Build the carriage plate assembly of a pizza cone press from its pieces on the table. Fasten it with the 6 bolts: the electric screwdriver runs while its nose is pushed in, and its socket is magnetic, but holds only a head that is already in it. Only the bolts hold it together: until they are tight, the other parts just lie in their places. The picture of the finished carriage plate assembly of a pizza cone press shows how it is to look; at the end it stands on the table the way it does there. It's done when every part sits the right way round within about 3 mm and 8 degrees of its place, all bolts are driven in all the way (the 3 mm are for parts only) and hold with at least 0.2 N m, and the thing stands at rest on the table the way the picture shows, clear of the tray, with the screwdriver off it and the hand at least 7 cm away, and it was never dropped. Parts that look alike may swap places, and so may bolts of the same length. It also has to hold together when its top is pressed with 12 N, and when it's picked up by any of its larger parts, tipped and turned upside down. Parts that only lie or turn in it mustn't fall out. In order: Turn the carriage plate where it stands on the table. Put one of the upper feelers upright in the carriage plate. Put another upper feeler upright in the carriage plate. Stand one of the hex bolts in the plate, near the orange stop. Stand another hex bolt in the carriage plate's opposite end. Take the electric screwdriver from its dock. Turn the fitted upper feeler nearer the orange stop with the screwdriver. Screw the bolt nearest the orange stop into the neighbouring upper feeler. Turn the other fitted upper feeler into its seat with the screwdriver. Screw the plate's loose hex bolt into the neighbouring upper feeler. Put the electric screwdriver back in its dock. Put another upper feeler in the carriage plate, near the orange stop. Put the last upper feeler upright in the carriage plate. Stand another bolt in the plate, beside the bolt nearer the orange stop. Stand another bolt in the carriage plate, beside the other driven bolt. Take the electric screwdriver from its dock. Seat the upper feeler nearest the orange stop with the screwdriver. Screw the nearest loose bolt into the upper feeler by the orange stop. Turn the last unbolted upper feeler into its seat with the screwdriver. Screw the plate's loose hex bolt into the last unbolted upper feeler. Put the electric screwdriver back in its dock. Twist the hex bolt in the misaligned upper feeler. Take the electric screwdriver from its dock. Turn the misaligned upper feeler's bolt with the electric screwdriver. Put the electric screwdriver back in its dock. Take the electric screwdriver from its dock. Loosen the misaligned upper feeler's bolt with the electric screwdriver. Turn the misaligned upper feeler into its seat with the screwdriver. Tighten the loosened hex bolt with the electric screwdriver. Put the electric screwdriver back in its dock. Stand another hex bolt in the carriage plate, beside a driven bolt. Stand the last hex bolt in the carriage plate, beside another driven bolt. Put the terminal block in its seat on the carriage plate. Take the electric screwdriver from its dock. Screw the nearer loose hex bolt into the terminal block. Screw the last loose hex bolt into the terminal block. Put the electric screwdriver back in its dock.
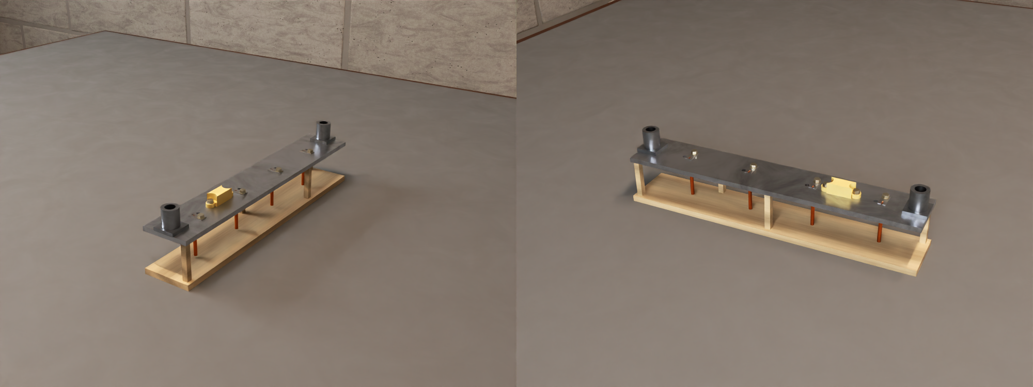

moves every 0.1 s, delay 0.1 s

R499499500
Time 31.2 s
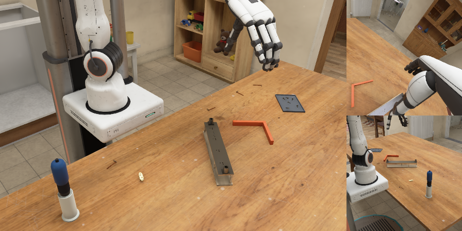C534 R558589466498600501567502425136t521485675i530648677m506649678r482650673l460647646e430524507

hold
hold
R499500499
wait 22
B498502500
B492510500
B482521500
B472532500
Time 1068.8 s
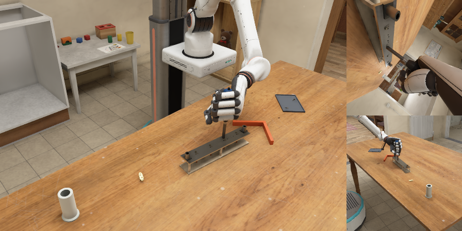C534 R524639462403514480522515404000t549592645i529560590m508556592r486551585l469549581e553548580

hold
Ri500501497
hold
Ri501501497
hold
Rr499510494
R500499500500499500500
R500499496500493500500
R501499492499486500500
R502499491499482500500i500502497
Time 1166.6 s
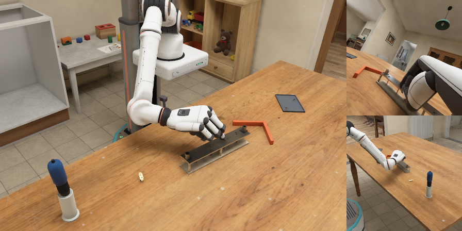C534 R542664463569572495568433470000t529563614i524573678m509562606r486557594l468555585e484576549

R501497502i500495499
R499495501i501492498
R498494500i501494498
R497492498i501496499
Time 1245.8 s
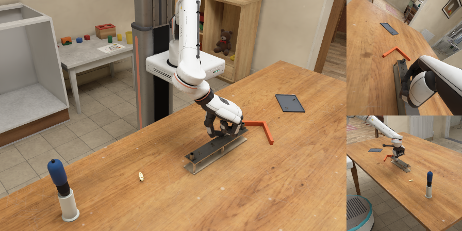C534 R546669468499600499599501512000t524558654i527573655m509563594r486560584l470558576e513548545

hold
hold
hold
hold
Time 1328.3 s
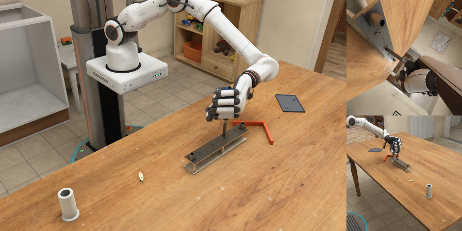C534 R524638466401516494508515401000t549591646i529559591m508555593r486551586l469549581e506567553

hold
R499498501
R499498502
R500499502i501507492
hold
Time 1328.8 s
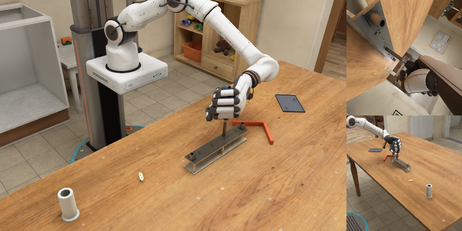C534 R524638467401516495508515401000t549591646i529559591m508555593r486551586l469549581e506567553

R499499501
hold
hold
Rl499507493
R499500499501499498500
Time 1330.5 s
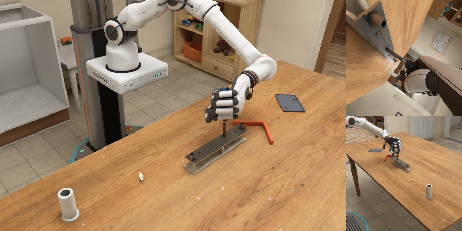C534 R524640467402519494509515402000t549591646i529559591m508555593r486551586l469549581e505566553

hold
R499503501
hold
R499502501
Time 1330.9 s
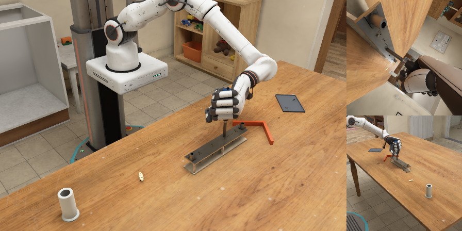C534 R524640467402520494509515401000t549592646i529559591m508555593r486551586l469549581e505566553

R499502501i501507493
R499503501
R498503501
hold
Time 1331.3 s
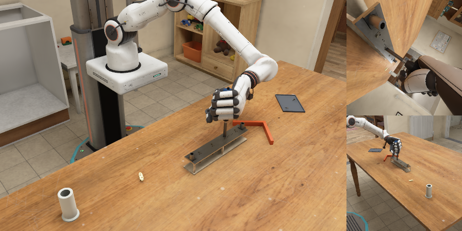C534 R524640467402519494509514401000t549592646i529559591m508555593r486551586l469549581e505567553

R497503501l500507491
hold
hold
hold
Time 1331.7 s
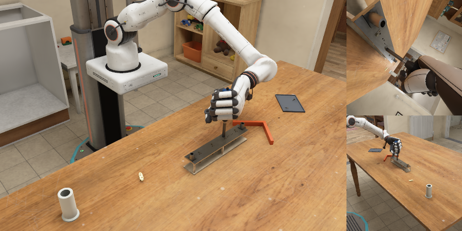C534 R524640466402519494508514401000t549592646i529559591m508555593r486551586l469549581e505567553

R500503502
R500502502
hold
Rl499507492
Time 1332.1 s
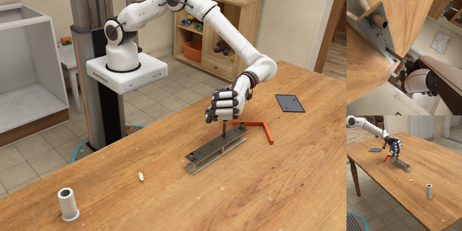C534 R524640467402519494509515402000t549592646i529559591m508555593r486551586l469549581e505566553

Rr498510491
Ri501507492
hold
hold
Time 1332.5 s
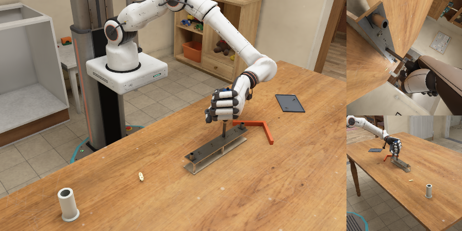C534 R524640467402519494509515402000t549592646i529559591m508555593r486550586l469549581e505566553

hold
R499502501
Rr499511491
hold
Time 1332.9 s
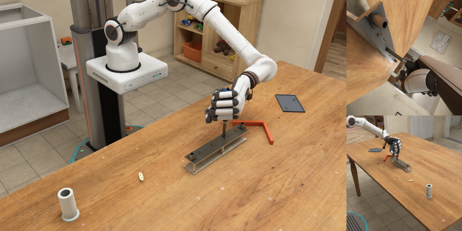C534 R524640467402519494509515402000t549592646i529559591m508555593r486550586l469549581e505567553

hold
Rl500507492
hold
hold
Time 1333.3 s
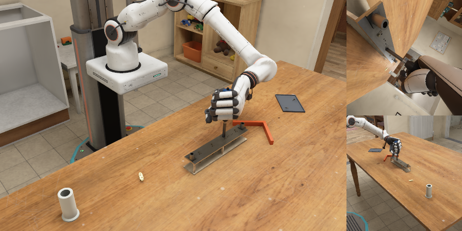C534 R524640467402519494509515402000t549592646i529559591m508555593r486550586l469549581e505566553

hold
hold
hold
hold
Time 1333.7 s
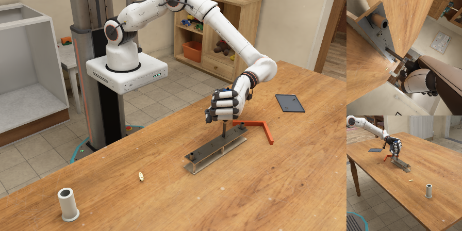C534 R524640467402519494509515402000t549592646i529559591m508555593r486550586l469549581e505567553

hold
hold
Rm500509492r499511492l500507493
hold
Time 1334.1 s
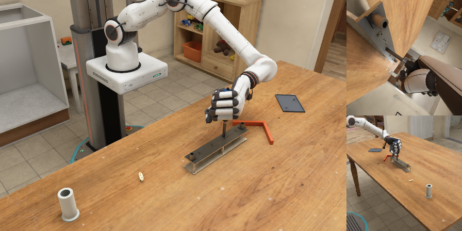C534 R524640467402519494509515402000t549592646i529559591m508555593r486550586l469549581e505567553

hold
hold
hold
hold
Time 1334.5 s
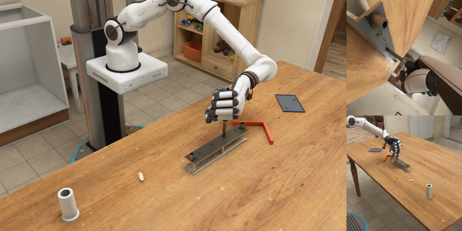C534 R524640467402519494509515402000t549592646i529559591m508555593r486551586l469549581e505567553

Rl499507492
hold
hold
hold
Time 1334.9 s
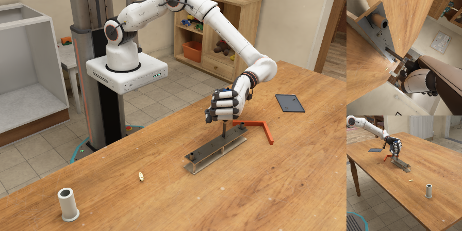C534 R524640467402519494509515402000t549592646i529559591m508555593r486551586l469549581e505567553

hold
Ri500507493r499511491
hold
hold
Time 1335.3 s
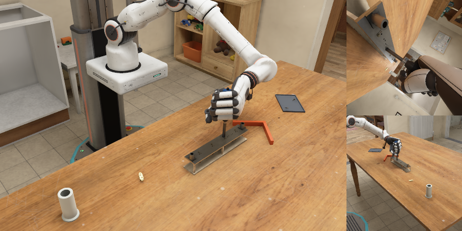C534 R524640467402519494509515402000t549592646i529559591m508555593r486551586l469549581e505567553

hold
hold
hold
hold
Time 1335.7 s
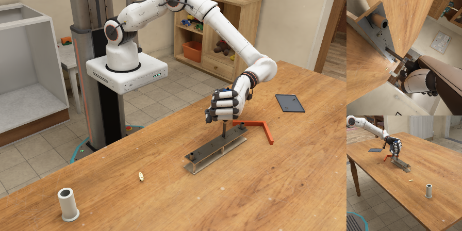C534 R524640467402519494509515402000t549592646i529559591m508555593r486551586l469549581e505567553

hold
hold
hold
Ri501507492
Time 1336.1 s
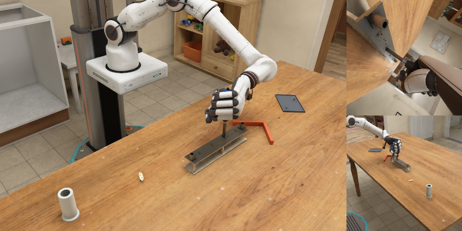C534 R524640467402519494509515402000t549592646i529559591m508555593r486551586l469549581e505567553

hold
hold
R500501501l500507492
hold
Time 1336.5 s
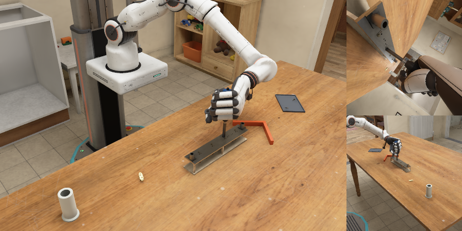C534 R524640467402519494509515402000t549592646i529559591m508555593r486551586l469549581e505567553

R500501501
hold
hold
R499501501
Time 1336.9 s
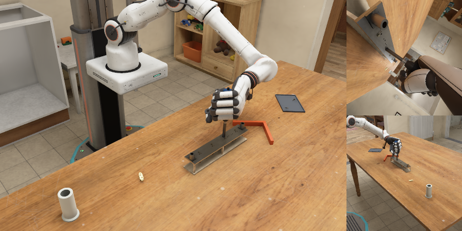C534 R524640467402518494509515402000t549592646i529559591m508555593r486551586l469549581e505567553

hold
hold
hold
hold
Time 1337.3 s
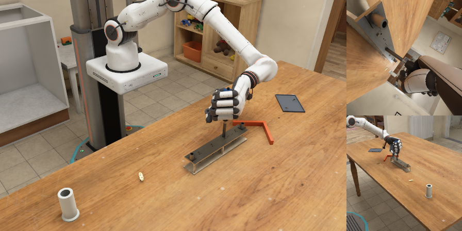C534 R524640467402518494509515402000t549592646i529559591m508555593r486551586l469549581e505567553

hold
R500501500501499501500
R500501498501495501500
R500501496500492501500
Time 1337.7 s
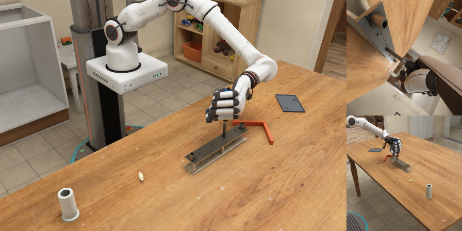C534 R524640466402518493510516402000t549592646i529559591m508555593r486551586l469549581e505567553

R500500496500491500500
R499501496500492500500
R499501498500495500500l499507492
Ri501507493
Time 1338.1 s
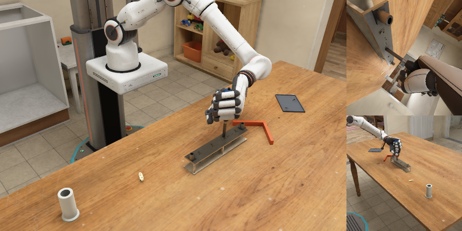C534 R525640464403517482521516403000t549592646i529559591m508555593r486551586l469549581e503562555

hold
hold
hold
hold
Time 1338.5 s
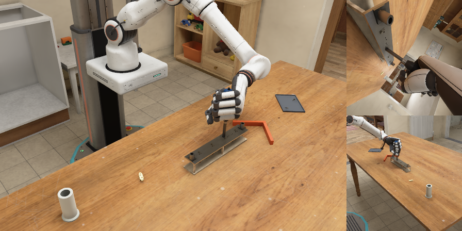C534 R525640463404518480522515404000t549592646i529559591m508555593r486551586l469549581e503562555

hold
R500500499500496501500
R500500497500492501500
R500500496500491500500
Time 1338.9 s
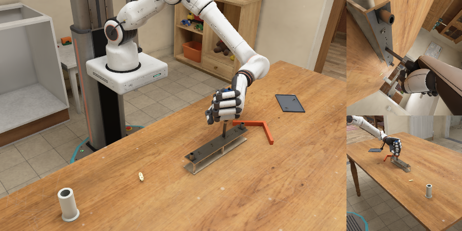C534 R525640463404517477526515405000t549592646i529559591m508555593r486551586l469549581e502561555

R500501496501491500500
R499500498
R499500500500498500500
hold
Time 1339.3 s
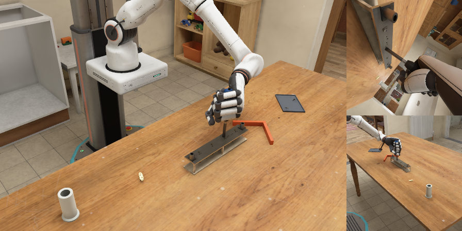C534 R525640461407517468535516408000t549592646i529559591m508555593r486551586l469549581e500557557

hold
hold
hold
hold
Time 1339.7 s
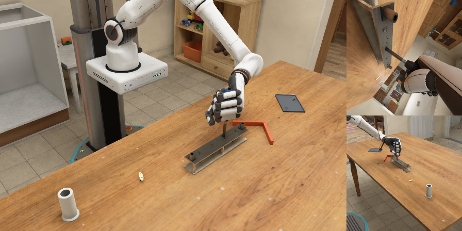C534 R526640461407518467535515408000t549592646i529559591m508555593r486551586l469549581e500557557

R499500499500496500500
R500500496500493500500
R501500495501491500500
R501500495501490500500
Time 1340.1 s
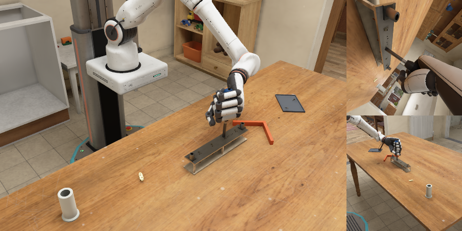C534 R526640459410518461541515410000t549592646i529559591m508555593r486551586l469549581e498555558

R500499498500494500500l500507492
R499500500
R499500500500499500500
hold
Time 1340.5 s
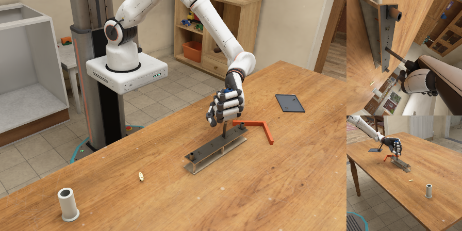C534 R527640458413518455548516414000t549592646i529559591m508555593r486551586l469549581e496552559

hold
hold
hold
R499499500500498501500
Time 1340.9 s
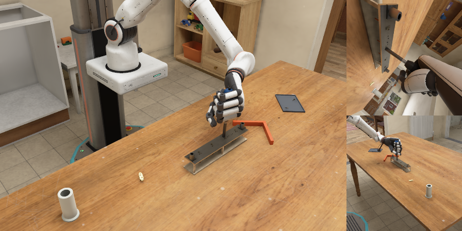C534 R527640458413518454548516414000t549592646i529559591m508555593r486551586l469549581e496552559

R500499498500494501500
R501500497500492500500
R501500496500491500500
R501500497500492500500
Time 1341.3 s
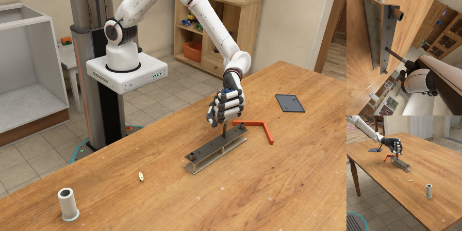C534 R528640456417518447555515418000t549592646i529559591m508555593r486551586l469549581e494550559

hold
hold
R499499501
Ri500507492l499507492
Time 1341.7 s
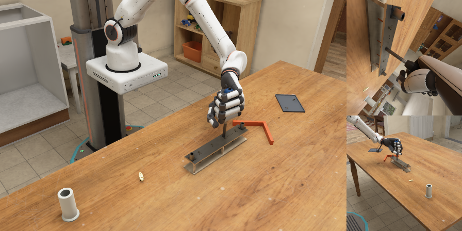C534 R528640455420518443559515421000t549592646i529559591m508555593r486551586l469549581e493549560

hold
hold
R499499500500498501500
R501500498500495501500
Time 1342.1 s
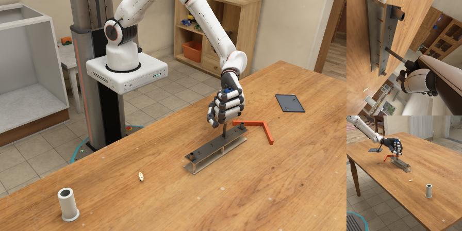C534 R528640455420517443559515421000t549592646i529559591m508555593r486551586l469549581e493549560

R501500496501492500500
R502500495501490500500
R501500496500491500500
hold
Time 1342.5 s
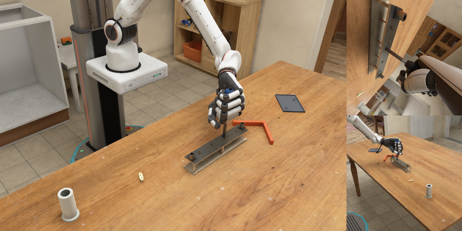C534 R530640453427517434568516428000t549592646i529559591m508555593r486551586l469549581e490546560

R499500500i501507493
R499500500500499501500
hold
hold
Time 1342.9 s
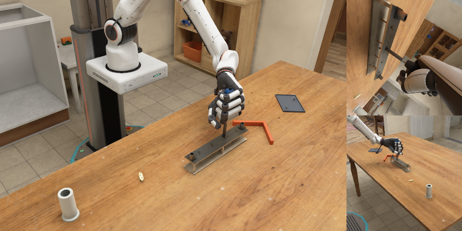C534 R530640453429517432570515430000t549592646i529559591m508555593r486551586l469549581e489545561

hold
Rl500507492
R500500499500496500500
R501500497500493500500
